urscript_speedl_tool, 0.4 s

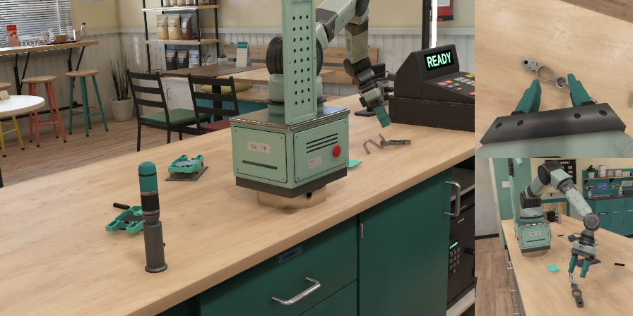R 491 455 2106, 41 90 -18, -28 -7 -96, 54. Camera 552, -1 26 97, 100 5 0

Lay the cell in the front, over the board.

speedl(in_tool([0.017, -0.019, 0.022, 0.11, -0.31, -0.61]), a=5)
rq_move(109)
